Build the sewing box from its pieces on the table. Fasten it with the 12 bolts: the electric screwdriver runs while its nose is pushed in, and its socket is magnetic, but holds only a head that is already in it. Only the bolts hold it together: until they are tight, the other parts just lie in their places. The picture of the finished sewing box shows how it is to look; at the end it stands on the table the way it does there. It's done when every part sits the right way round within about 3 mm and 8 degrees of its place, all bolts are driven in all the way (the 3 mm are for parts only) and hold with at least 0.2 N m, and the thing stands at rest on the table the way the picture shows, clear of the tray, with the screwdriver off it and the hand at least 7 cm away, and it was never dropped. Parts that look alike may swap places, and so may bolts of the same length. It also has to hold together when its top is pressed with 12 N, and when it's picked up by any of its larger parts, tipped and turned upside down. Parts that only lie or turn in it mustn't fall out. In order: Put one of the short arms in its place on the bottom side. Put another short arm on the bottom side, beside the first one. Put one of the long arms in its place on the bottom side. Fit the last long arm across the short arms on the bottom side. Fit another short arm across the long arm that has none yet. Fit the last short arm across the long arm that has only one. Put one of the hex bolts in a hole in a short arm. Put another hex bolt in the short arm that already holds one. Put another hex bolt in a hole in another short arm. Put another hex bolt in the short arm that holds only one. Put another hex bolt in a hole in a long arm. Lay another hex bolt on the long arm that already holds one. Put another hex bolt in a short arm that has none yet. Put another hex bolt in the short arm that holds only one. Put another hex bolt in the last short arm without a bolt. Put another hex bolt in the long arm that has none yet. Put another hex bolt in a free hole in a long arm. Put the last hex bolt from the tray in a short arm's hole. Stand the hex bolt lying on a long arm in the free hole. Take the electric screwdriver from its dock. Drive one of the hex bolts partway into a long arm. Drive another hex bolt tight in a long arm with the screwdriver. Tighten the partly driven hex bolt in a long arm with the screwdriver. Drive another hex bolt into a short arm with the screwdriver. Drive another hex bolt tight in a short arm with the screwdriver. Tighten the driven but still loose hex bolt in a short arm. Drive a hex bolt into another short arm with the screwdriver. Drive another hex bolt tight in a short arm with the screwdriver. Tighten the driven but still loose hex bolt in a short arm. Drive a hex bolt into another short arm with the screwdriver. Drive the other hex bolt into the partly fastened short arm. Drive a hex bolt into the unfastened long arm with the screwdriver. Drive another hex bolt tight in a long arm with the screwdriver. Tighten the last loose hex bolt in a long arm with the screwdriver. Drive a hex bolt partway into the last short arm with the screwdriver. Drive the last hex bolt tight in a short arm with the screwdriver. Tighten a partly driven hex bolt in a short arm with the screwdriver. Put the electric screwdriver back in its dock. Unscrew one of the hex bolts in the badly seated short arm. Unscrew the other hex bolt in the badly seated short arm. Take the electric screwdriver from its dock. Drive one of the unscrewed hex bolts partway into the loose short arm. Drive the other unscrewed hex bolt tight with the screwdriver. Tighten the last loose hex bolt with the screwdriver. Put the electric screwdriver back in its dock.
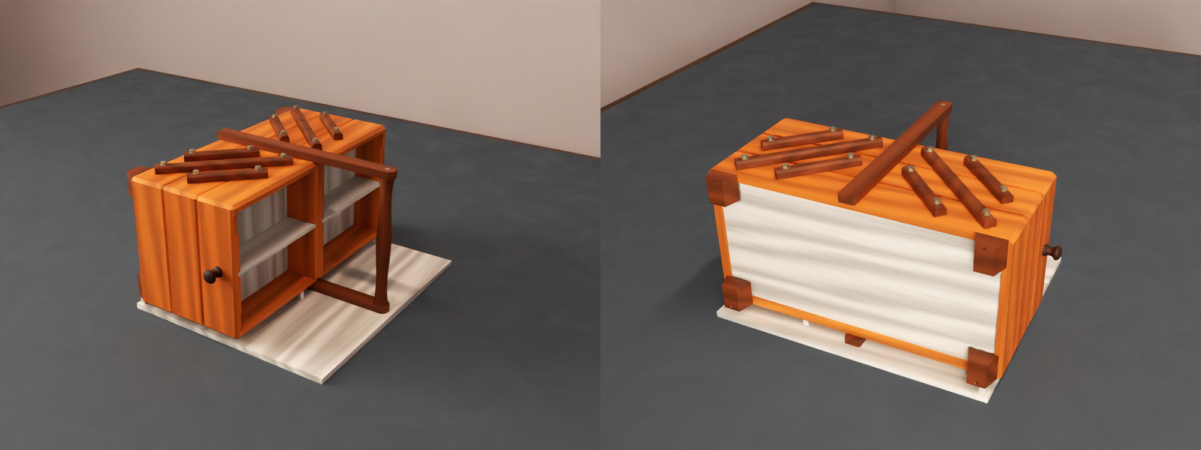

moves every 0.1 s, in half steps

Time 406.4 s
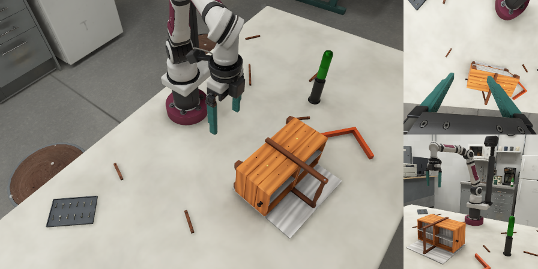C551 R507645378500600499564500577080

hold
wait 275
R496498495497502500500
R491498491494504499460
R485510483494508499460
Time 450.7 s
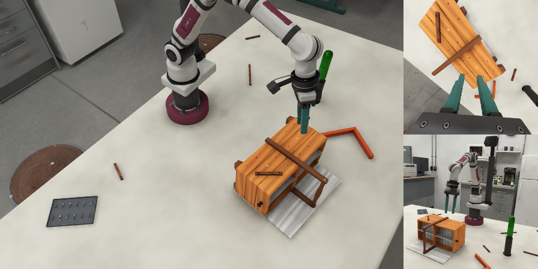C551 R564676398513598488499512599030

R549532598505496496500
R545534596506496498500
R541538594507496500500
R536546590508496501500
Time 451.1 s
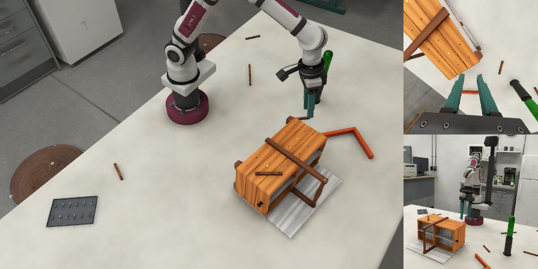C551 R574683418514599491497509600030

R532554588507496503500
R525560586507496503500
R519564580508496504500
R514570574507498507500
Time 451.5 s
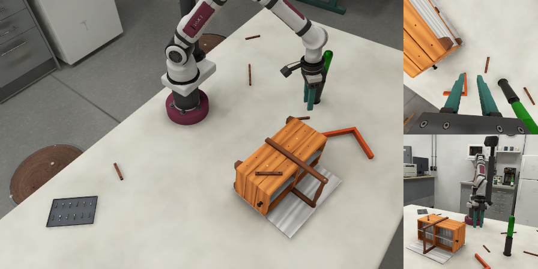C551 R579693434512599495494506600030

R510576565506498508500
R507584554505498511500
R504584544505498511500
R501574532503500508500
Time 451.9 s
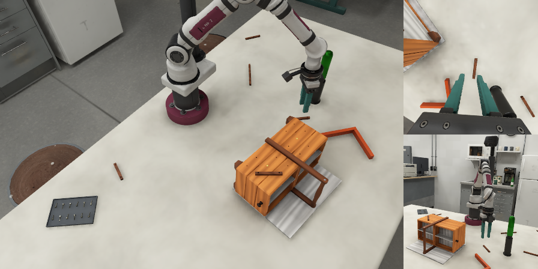C551 R581712448504600499492502600030

R498560518504500505500
R499540508502500503500
R501522504
R501510502
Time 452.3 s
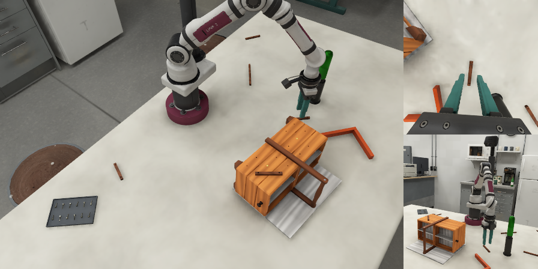C551 R581721451501600500492500600030

hold
hold
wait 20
R500502500
R502510499
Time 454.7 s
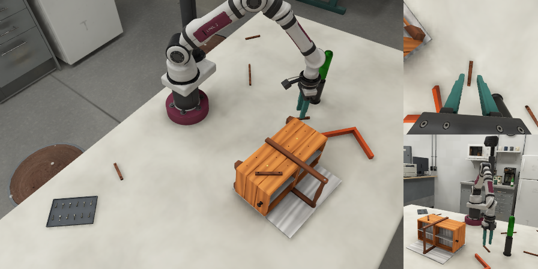C551 R581722451501600500492500600030

R503518498500500500492
R504526499500502500500
R503530500
R503524500
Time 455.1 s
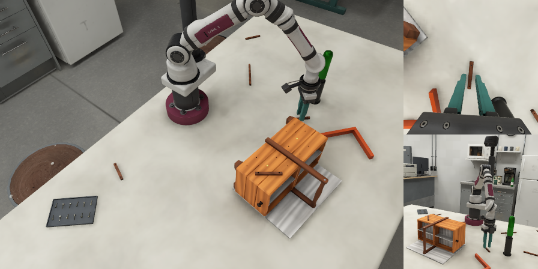C551 R581727451501600500493500600022

R502516499
R500508500
hold
hold
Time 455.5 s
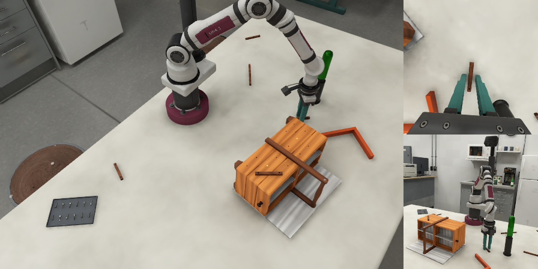C551 R582729451501600500493500600022

R500500500500500500485
hold
hold
hold
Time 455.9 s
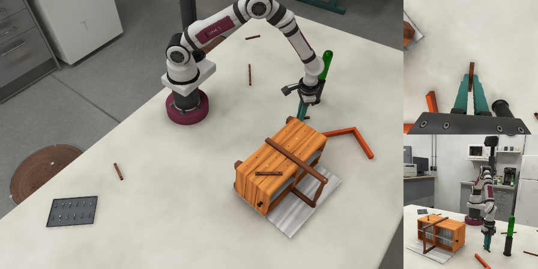C551 R582729451501600500493500600009

hold
R500500500500500500496
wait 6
R500496500
R502492499
R500484497
R498474497
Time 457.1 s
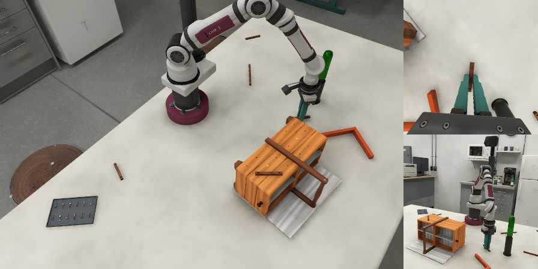C551 R582727450501600500493500600009

R487460492
R474446484500500500500
R461436476500502500500
R449432467
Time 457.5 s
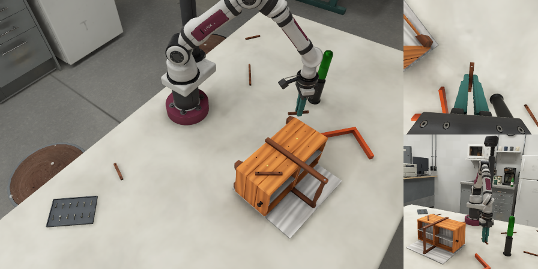C551 R577716447503600500494500600009

R439434460500502503500
R432438458
R428440456499502506500
R429440453
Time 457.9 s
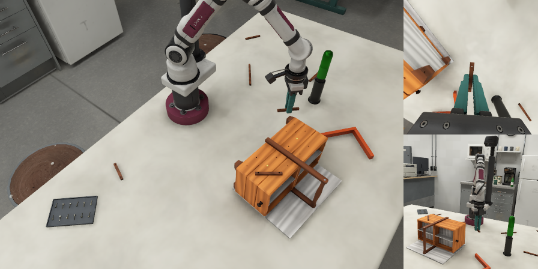C551 R563702438502600500495500600009

R428440451500502503500
R429440450498504501500
R437440444497504500500
R447442440494504499500
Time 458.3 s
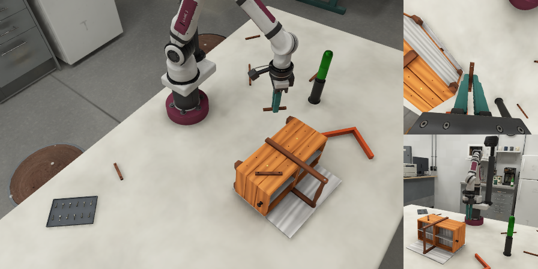C551 R549689427503600500497500600009

R457446430494504499500
R469448419494504499500
R480456408494504499500
R489466402494504499500
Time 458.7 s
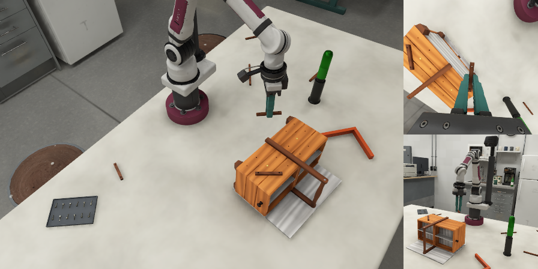C551 R542678411505600497500503600009

R490480401496504501500
R489494402496504501500
R486514409500504503500
R487530421502504503500
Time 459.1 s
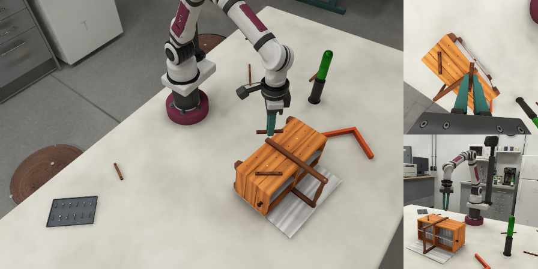C551 R539677391504600497503503600009

R489542441504502505500
R491546460504502505500
R495536479
R499524491501500502500
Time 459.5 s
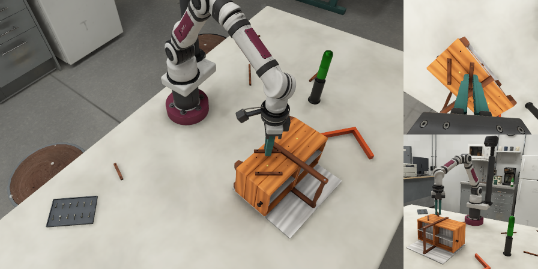C551 R537685382501600500504500600009

R500512497
hold
R500502500
hold
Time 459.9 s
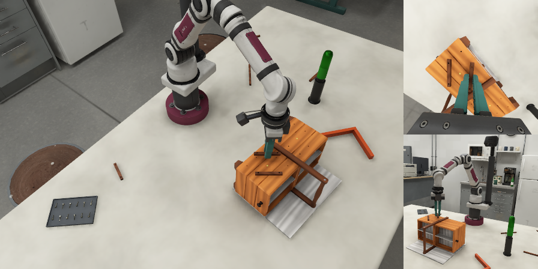C551 R537687382501600500504500600009

hold
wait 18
R500504500
R500508497
R499512498
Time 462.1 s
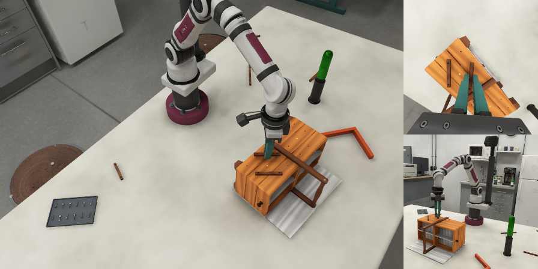C551 R537688381500600500504500600009

R499514498
R500512500
R500510500
hold
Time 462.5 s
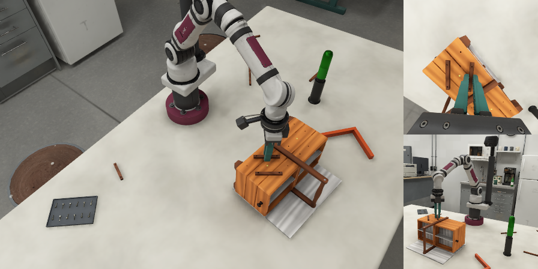C551 R537691381501600500504500600009

hold
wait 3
R500500500500500500514
R500500500500500500507
hold
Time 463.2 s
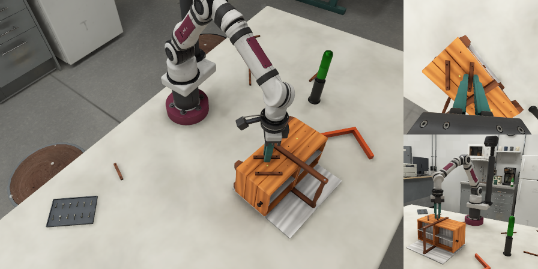C551 R537691381501600500504500600019

hold
hold
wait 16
R500496500
R500492500
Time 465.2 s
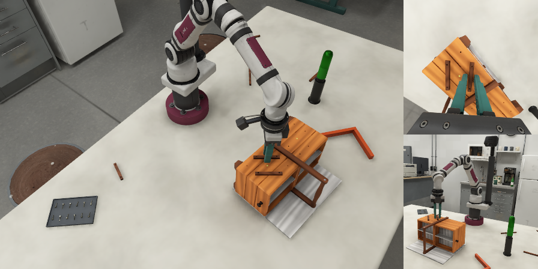C551 R537690381501600500504500600016

R501486502
R504480505500500500514
R510472517502500499500
R519466533504498499500
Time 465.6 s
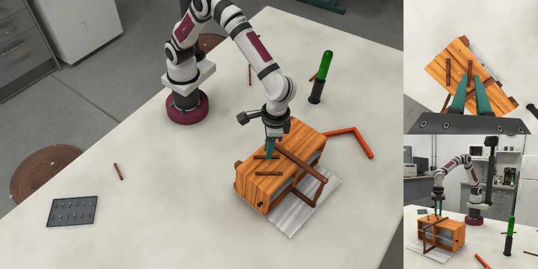C551 R538687382501600500504500600016

R529464553508496501500
R538466569511496502500
R545472583512492503500
R550478593512490503500
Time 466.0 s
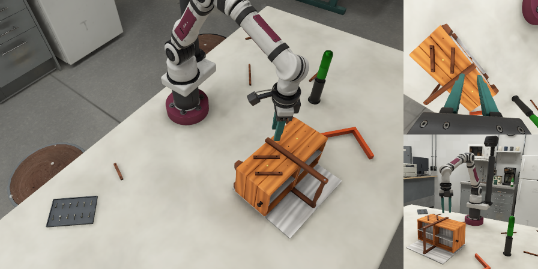C551 R546679397499600507500493600030

R547488599514486505500
R544496602514484505500
R541496604512482506500
R541498604510482507500
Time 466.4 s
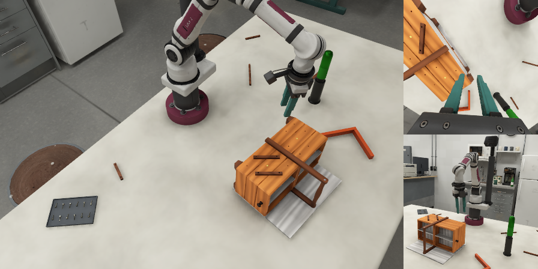C551 R555677418494599514490486598030

R538504603507480507500
R537508602506478505500
R537508602504476505500
R539506602502476503500
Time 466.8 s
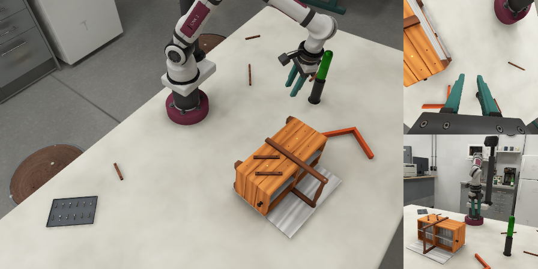C551 R563678440486598514475482595030

R538506601501476502500
R540508600500474500500
R540512600500474497500
R540514600500476497500
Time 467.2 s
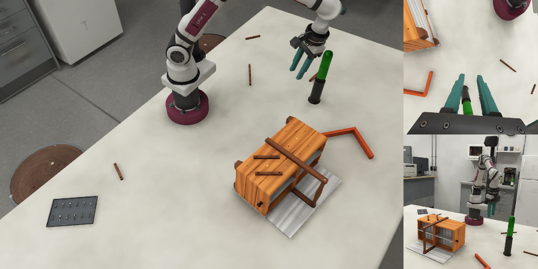C551 R570679458483598511460483590030

R541518598499476496500
R543520597498478494500
R546522595498480494500
R551526594500480493500
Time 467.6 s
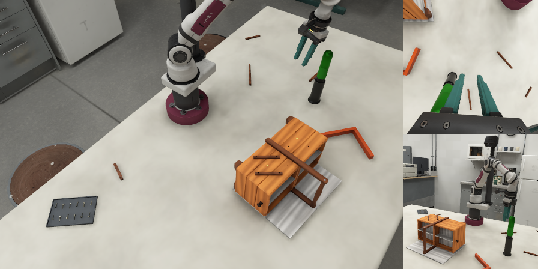C551 R580684481484599505443487581030

R556534591500482490500
R556542585500484490500
R558552577500488490500
R560562565502490489500
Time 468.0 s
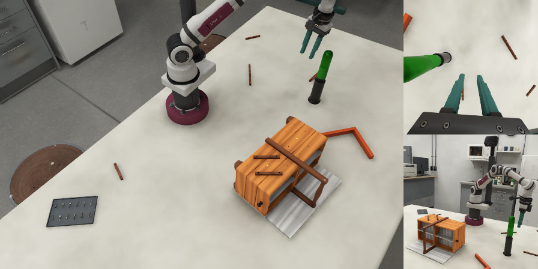C551 R592692499488599502433491574030

R565570556502492486500
R570576548504494485500
R571582540504494485500
R563582533504496485500
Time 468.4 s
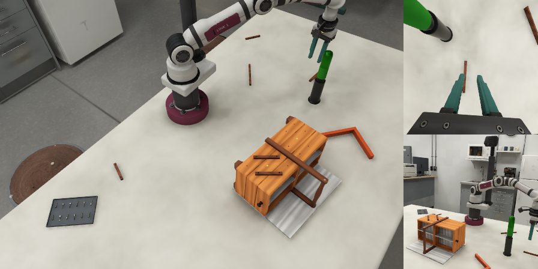C551 R605708510496600502429496570030

R552572524502498486500
R540560518503498488500
R525542511
R516524505501498494500
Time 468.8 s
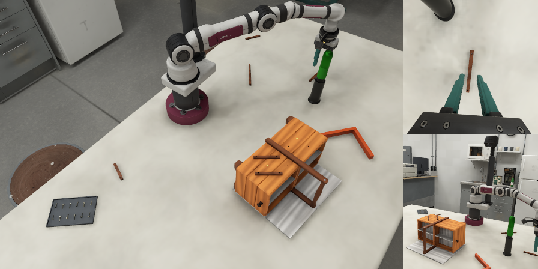C551 R613720514503600504428499569030

hold
hold
R500502500
R500502500
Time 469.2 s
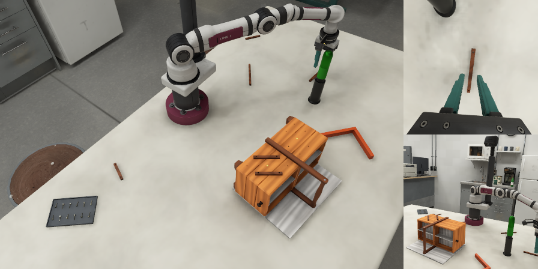C551 R614722514504600504427500569030

hold
hold
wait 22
R498504501
R495510504500502500500
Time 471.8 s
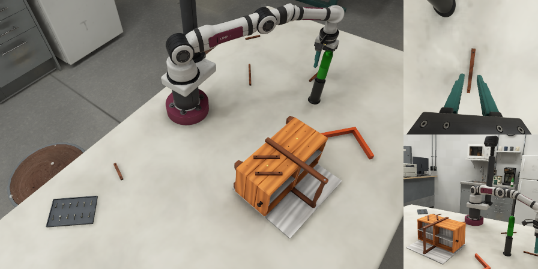C551 R614722514504600504427500569030

R494518505
R494524505502502499500
R495522504
R498516504
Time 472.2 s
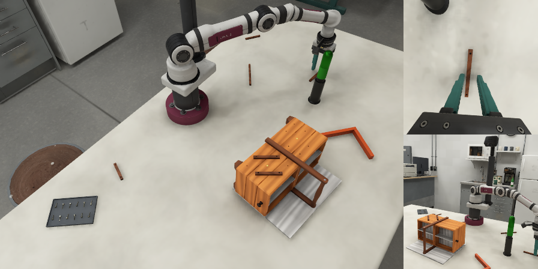C551 R613726515505600505428500570030

R498510504
R495504504
R492498506
R489496508
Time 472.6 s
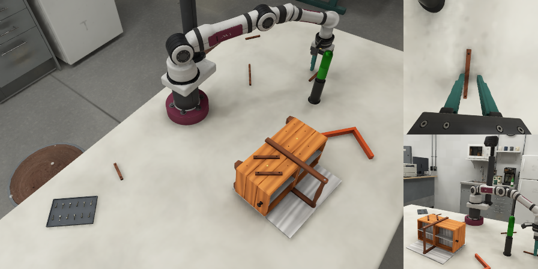C551 R611728516505600505428500570030

R488496511
R489496513
R488498514
R487500512
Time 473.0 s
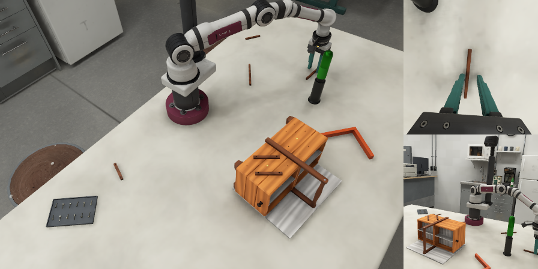C551 R609727519505600505428500570030

R488500511
R488500511
R491500509
R492500506
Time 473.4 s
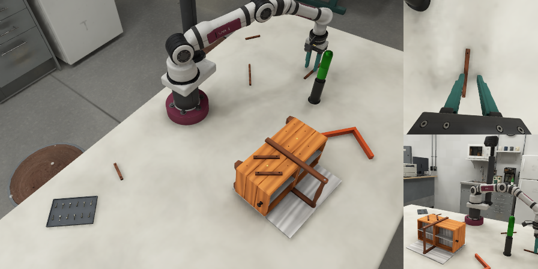C551 R607727521505600505428501570030

R494498505
R500492503
R506488495
R512486489
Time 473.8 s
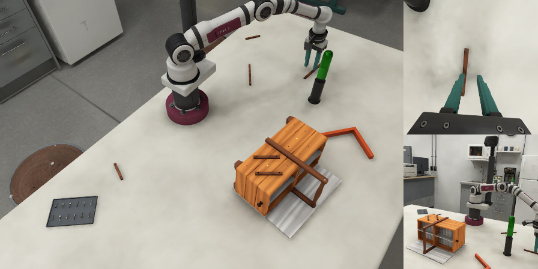C551 R607726521505600505428500570030

R513486488
R513490488
R509494491
hold
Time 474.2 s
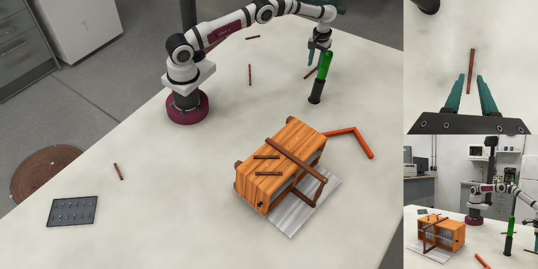C551 R609723519505600505428500570030

hold
hold
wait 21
R500502500498500501500
R502506499497500502500
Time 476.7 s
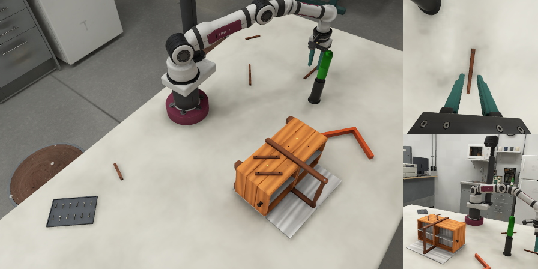C551 R609724519504600504428500570030

R503510498496502505492
R502516499496502505500
R500520500495502504500
R499520498
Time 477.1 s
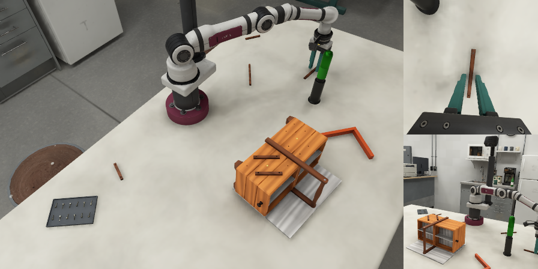C551 R609727518501600501429500571022

R499518498
hold
hold
hold
R500500500500500500485
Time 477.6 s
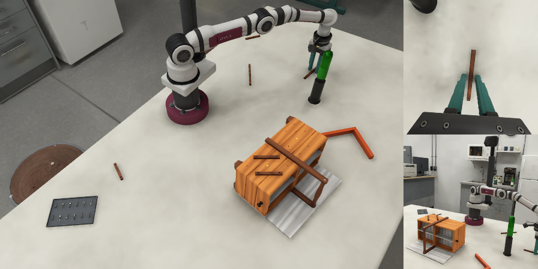C551 R609729518501600501429500571022

hold
hold
hold
hold
hold
R500500500500500500496
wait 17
R502498499
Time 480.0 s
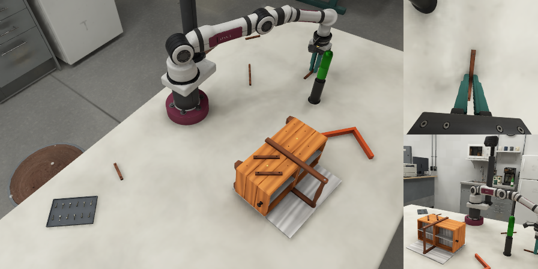C551 R609729518501600501429500571009

R502494499
R498486497
R492476496500498503500
R485458489499494506500
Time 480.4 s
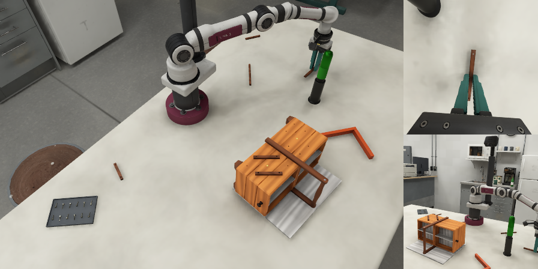C551 R608725518500600500428500570009

R477444482500492507500
R467430472500488510500
R457420462499484513500
R453416455501482512500
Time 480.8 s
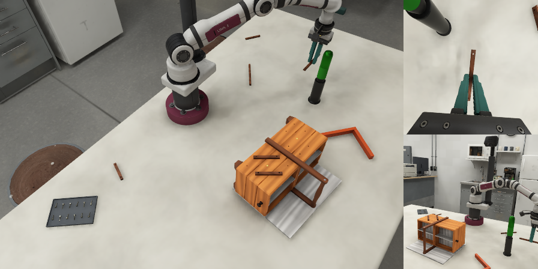C551 R602709511494600501422495563009

R452418451501480512500
R451422442503478510500
R451424432504478509500
R453432425503480508500
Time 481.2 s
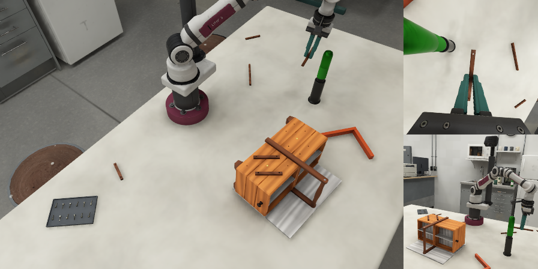C551 R592693498489599503414489550009

R455440421505482506500
R459448416506484505500
R461452412505484504500
R464460405504486502500
